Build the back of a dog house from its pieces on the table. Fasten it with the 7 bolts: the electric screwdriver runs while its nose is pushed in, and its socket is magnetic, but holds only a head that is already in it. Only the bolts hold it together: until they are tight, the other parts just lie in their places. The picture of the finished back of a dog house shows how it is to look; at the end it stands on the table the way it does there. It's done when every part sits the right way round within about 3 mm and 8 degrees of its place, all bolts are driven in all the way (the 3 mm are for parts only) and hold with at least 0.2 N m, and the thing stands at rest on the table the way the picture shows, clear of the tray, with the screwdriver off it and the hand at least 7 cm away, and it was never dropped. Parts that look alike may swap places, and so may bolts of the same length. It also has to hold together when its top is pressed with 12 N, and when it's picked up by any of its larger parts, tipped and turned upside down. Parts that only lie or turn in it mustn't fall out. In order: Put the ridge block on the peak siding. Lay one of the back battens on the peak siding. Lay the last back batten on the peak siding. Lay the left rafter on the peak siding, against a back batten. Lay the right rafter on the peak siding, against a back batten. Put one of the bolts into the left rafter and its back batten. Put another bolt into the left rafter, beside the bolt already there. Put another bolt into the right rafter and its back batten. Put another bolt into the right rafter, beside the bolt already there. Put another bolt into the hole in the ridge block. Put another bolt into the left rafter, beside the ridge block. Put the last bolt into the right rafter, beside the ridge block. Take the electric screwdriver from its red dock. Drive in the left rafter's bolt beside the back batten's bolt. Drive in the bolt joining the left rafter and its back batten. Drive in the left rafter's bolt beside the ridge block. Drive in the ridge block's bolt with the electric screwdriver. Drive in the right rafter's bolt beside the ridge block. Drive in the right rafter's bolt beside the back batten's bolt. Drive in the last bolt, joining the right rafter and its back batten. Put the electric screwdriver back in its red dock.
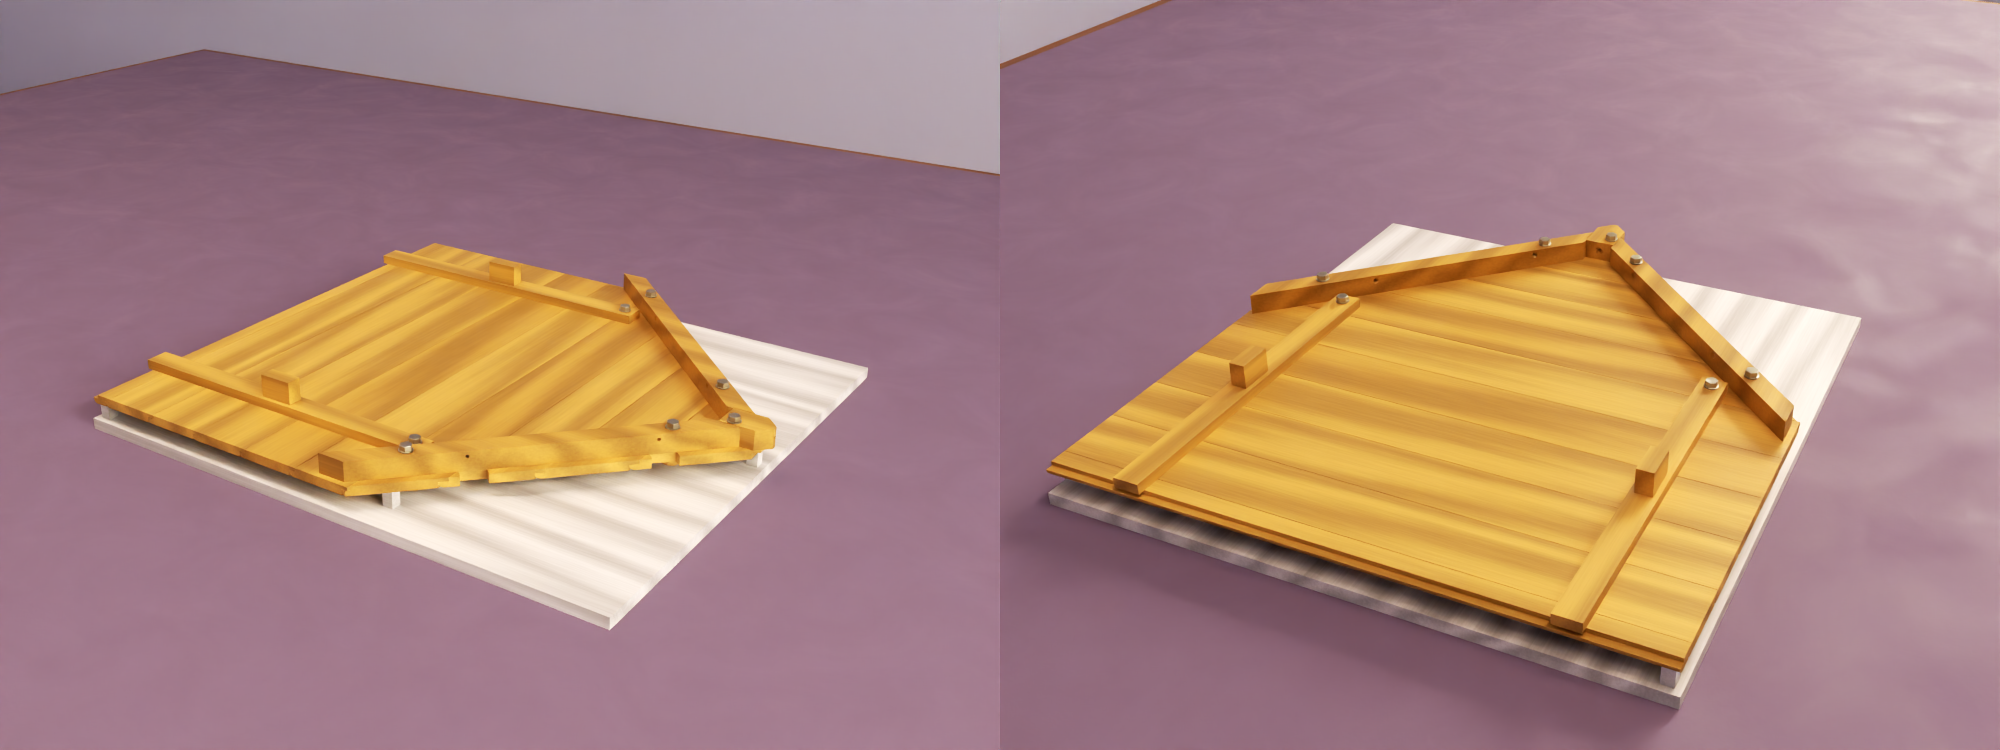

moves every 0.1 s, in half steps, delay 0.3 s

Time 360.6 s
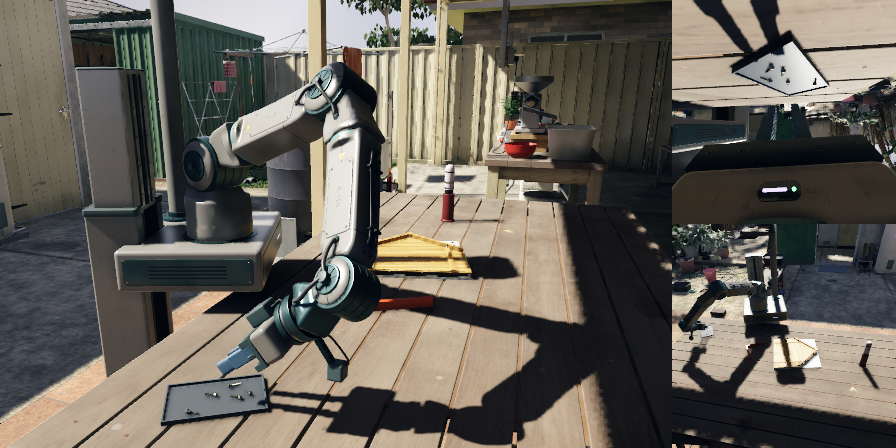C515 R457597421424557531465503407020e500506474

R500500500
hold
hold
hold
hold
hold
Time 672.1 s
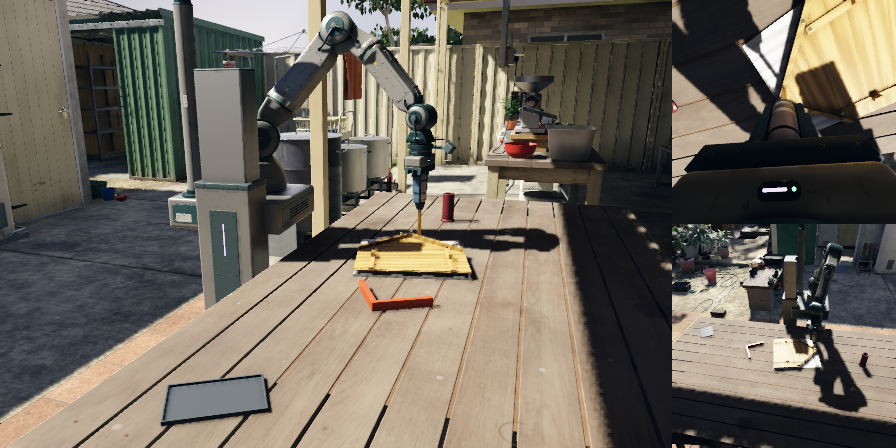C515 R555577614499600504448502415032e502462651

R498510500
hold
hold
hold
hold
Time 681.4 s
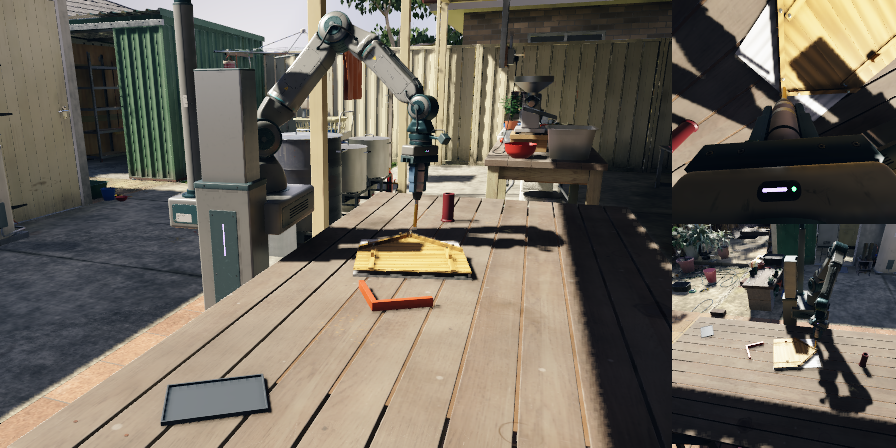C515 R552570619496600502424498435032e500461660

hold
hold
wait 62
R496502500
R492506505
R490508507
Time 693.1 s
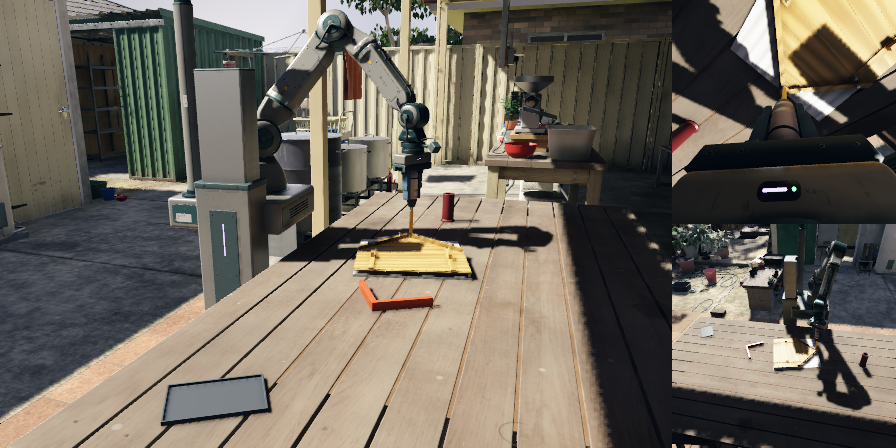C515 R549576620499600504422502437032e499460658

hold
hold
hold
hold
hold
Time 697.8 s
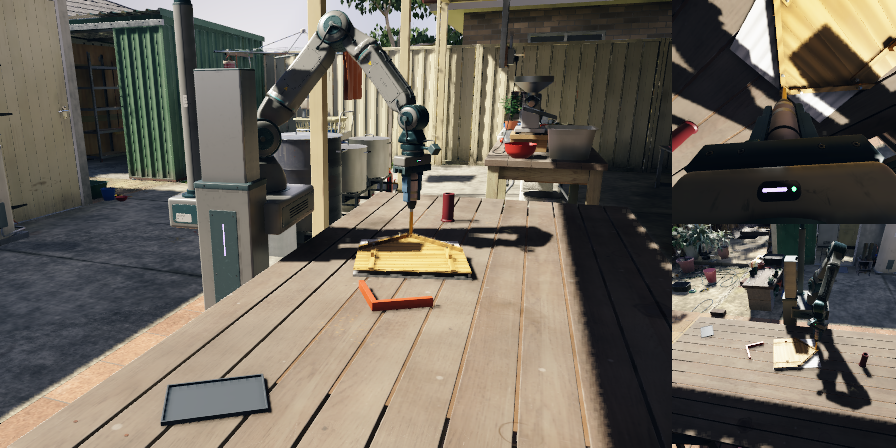C515 R549577620500600504422503437032e500461658

hold
hold
hold
hold
hold
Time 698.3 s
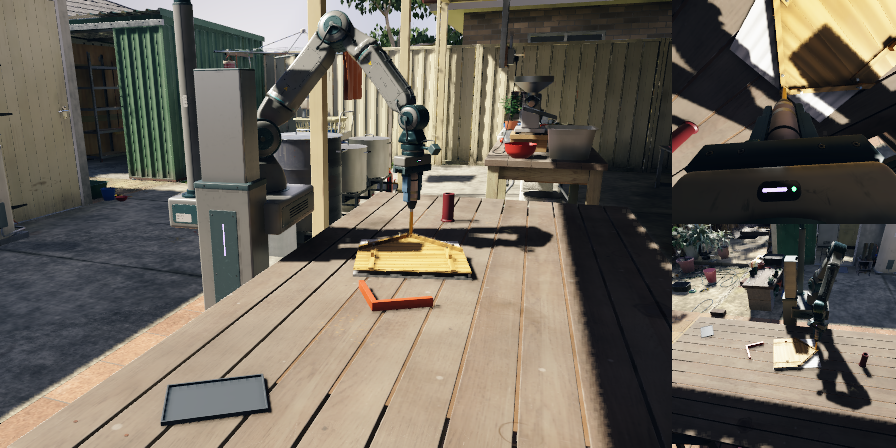C515 R549577620500600504422502437032e500461658

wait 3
R498508500
R498504500
R498500500
R498498500
R500498500
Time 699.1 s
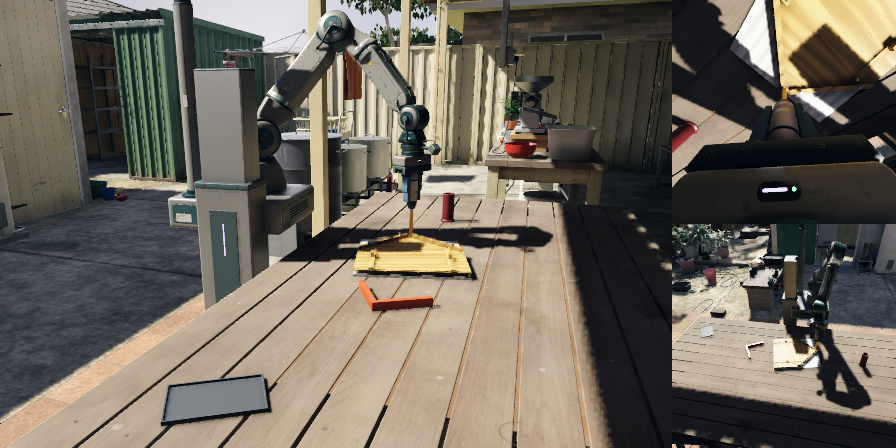C515 R549577620500600504422502437032e500461658

R502500496504500504500
R503500490508500505500
R507502483517500509500
R511502479523500512500
R512504475527500516500
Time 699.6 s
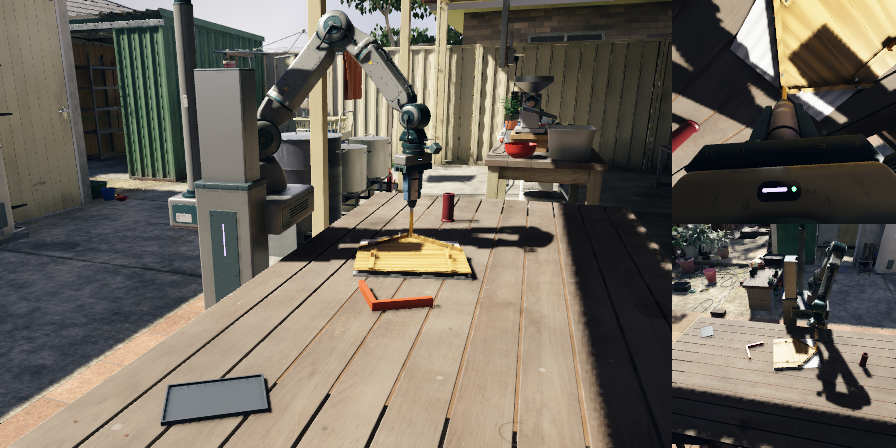C515 R550576620498600507422503437032e500461657

R512506475527500516500
R512508475525500514500
R510508477523500512500
R509506483517500509500
R507502489508500505500
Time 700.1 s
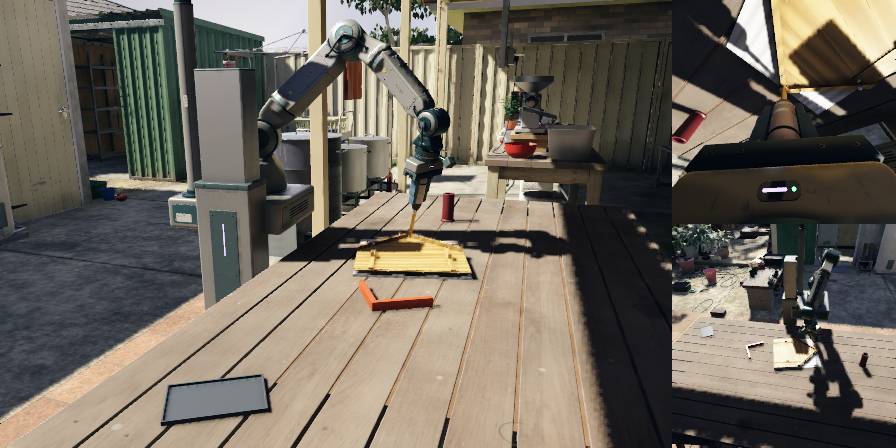C515 R553577613486594530422508439032e508468645

R504496496502500502500
R500492500
R500488500
R500488500
R500492500
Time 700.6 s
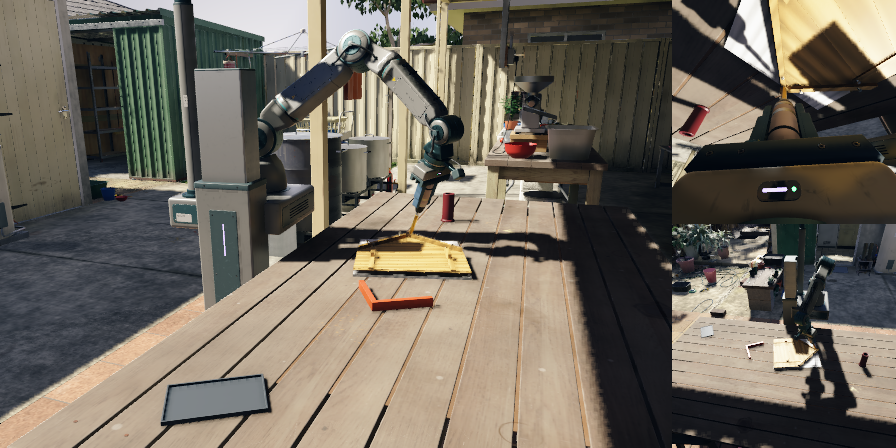C515 R555578610480589541421510440032e514476637

hold
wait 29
R498492500
R496484502498496496500
R490476505491490491500
R483472509483484487500
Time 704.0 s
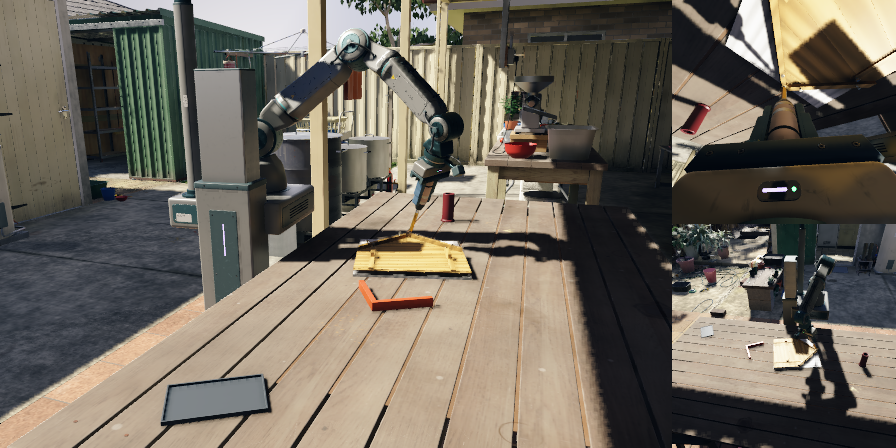C515 R555576610480589541421510440032e513475637

R475474512475476482500
R467482514470472478500
R465490517470470476500
R467496514472472478500
R473500510479478484500
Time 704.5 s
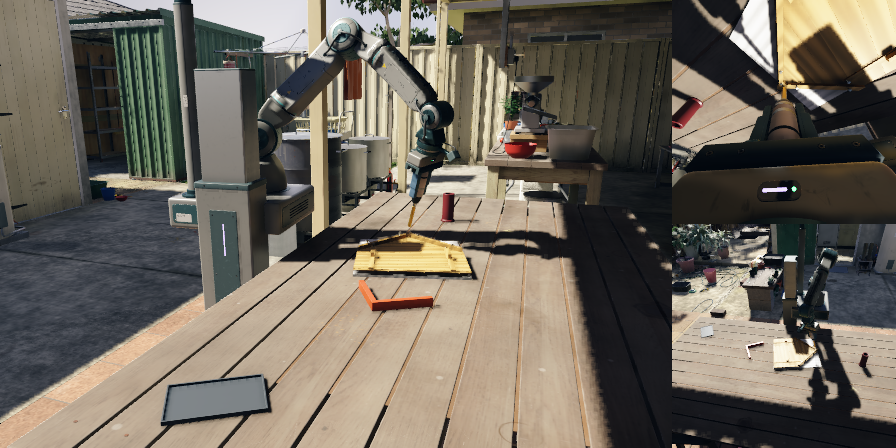C515 R551571611485595528430510430032e506466644

R478504502487488491500
R488506497494494496500
R496502498
hold
hold
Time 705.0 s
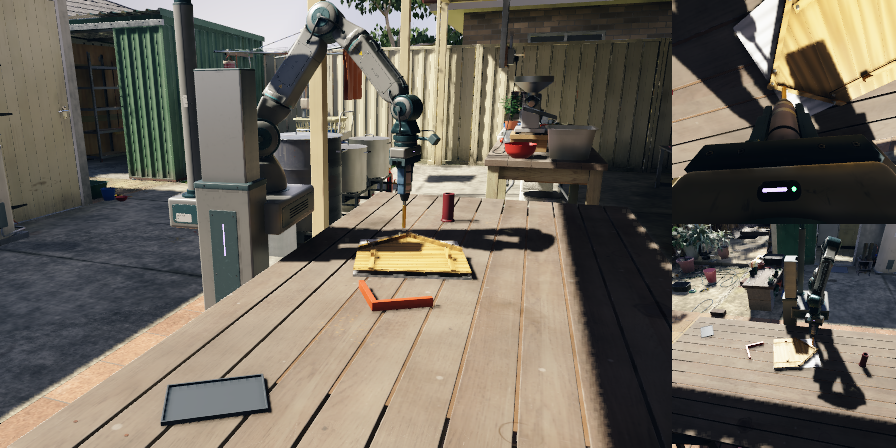C515 R543571614498600505448503415032e492455652

hold
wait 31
R496502502
R490506503
R488510503
R492510503
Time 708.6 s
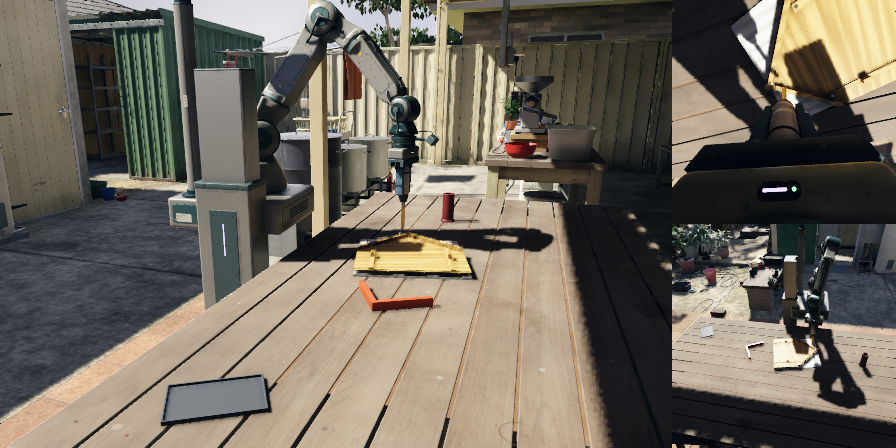C515 R543571614499600504448503414032e492455652

R494508502
hold
R500500500
R502500500
R500502500
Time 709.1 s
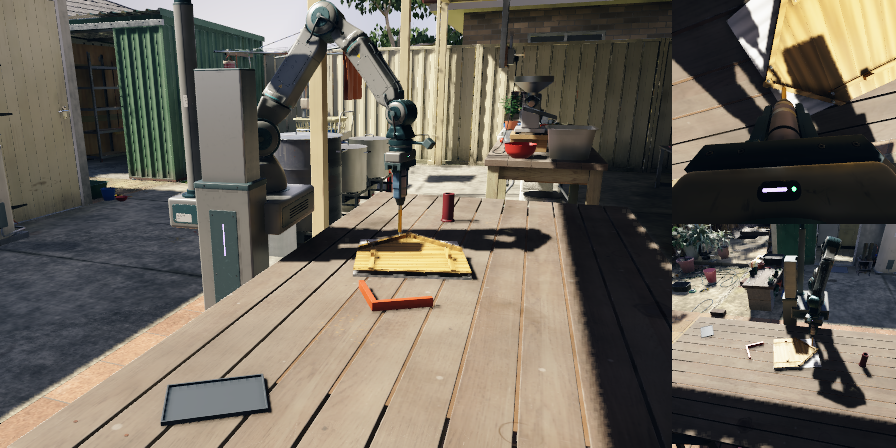C515 R541574615499600504448502414032e492455652

hold
hold
R500502500
hold
hold
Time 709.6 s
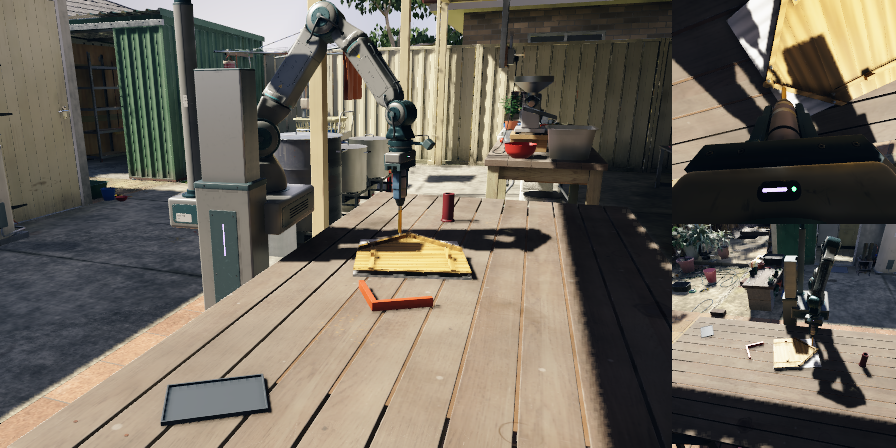C515 R541574615499600504448503414032e492455652

hold
hold
hold
hold
hold
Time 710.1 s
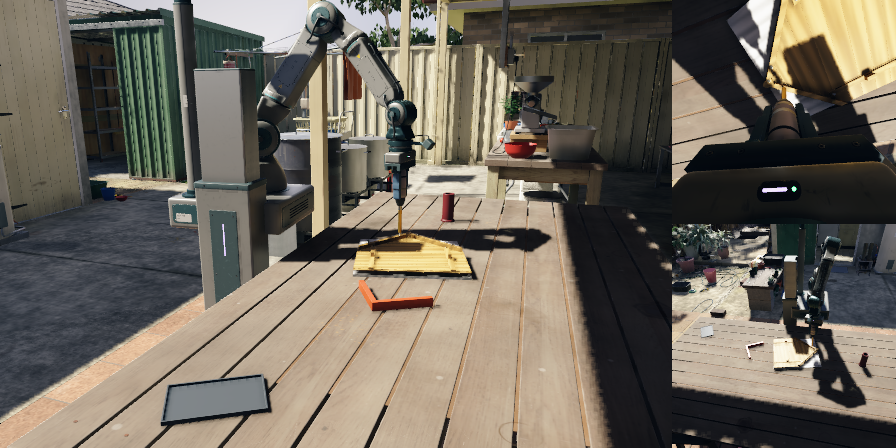C515 R541574615499600504448503414032e492455652

R500504500
R498506500
R498506500
hold
R498506500
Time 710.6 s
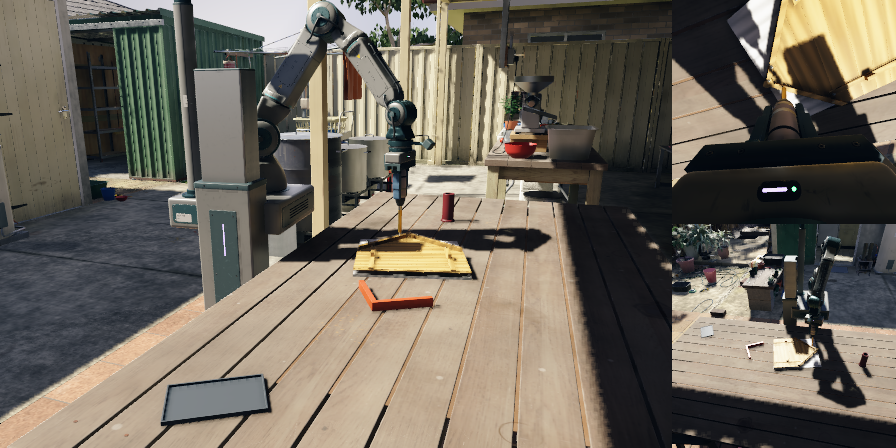C515 R541574615499600504448503414032e492455652

hold
R498506500
hold
R498508500
hold
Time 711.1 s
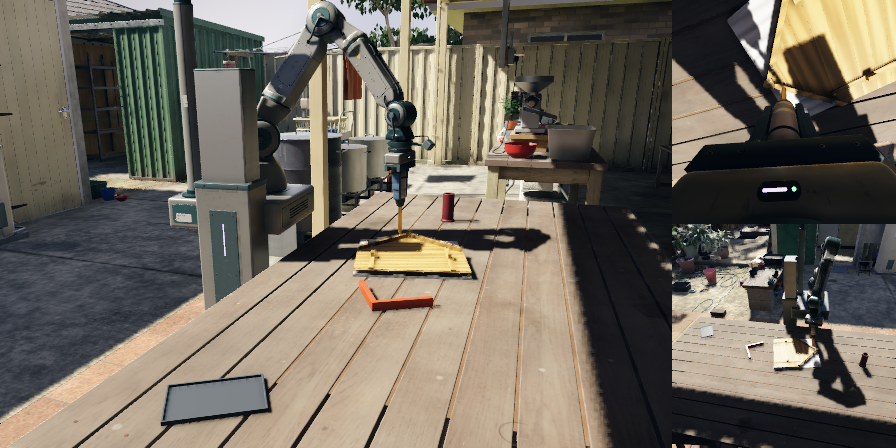C515 R541575615499600504448503414032e492455652

hold
hold
R500506500
hold
R500506500
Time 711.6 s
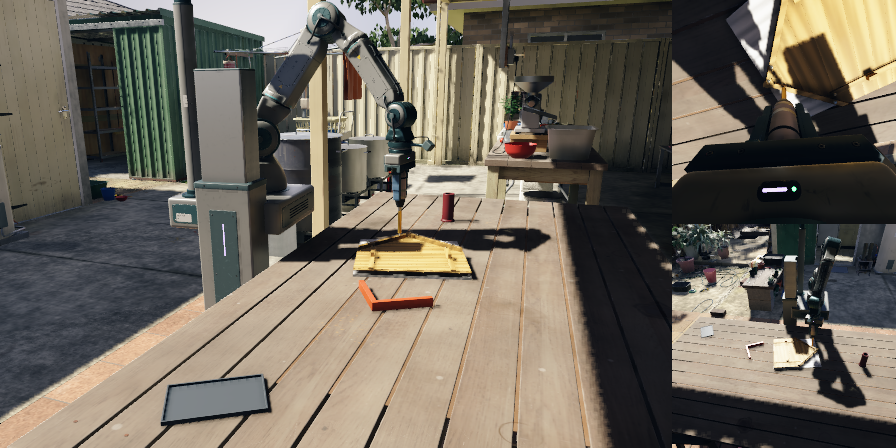C515 R541575615499600504448503414032e493455652

R498508498
hold
hold
hold
R500506500
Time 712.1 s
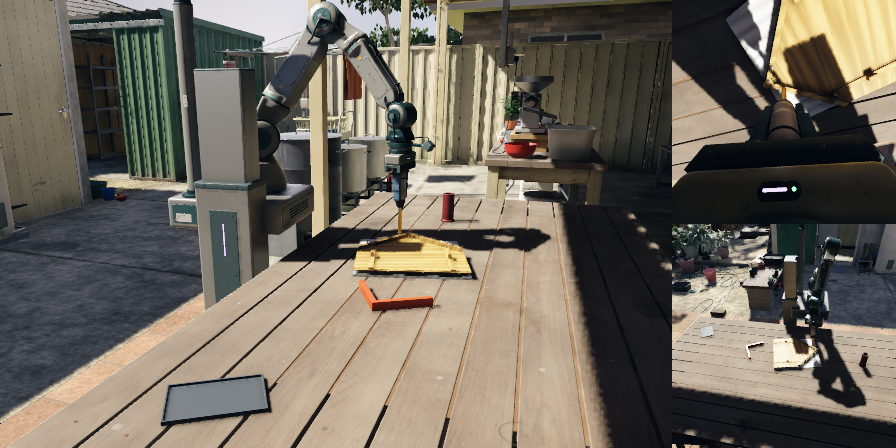C515 R541575615499600504449503414032e493455652

hold
hold
hold
hold
hold
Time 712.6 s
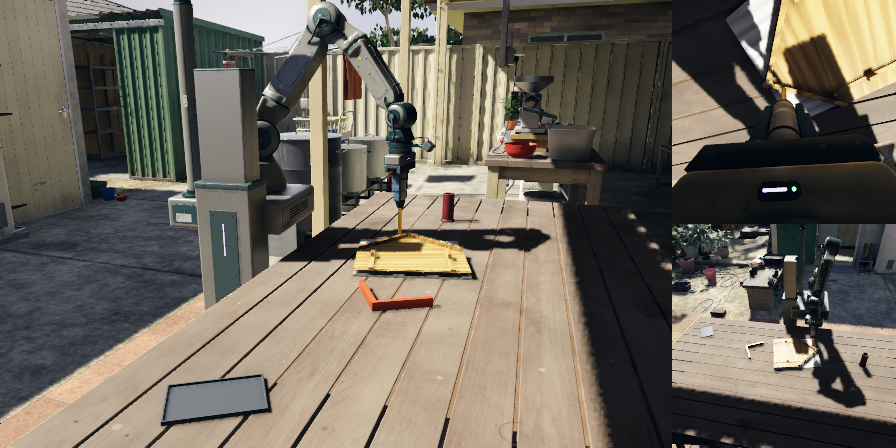C515 R541576615499600504448503414032e493456652

hold
hold
hold
hold
hold
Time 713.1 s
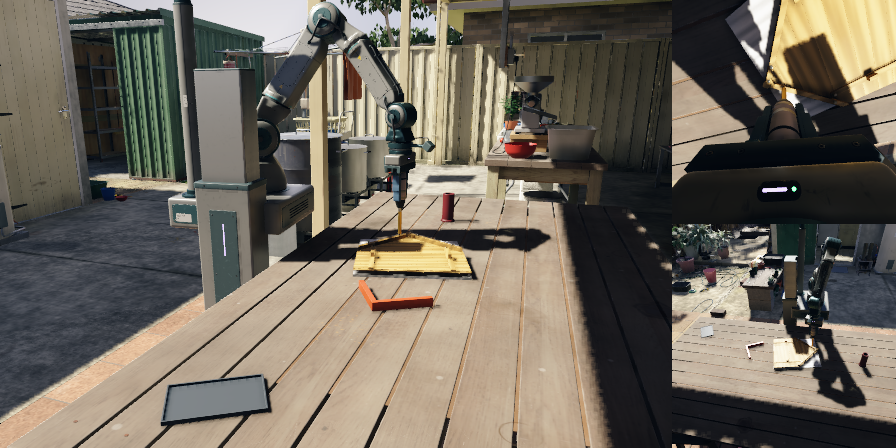C515 R541576615499600504449503414032e493456652

hold
hold
hold
hold
hold
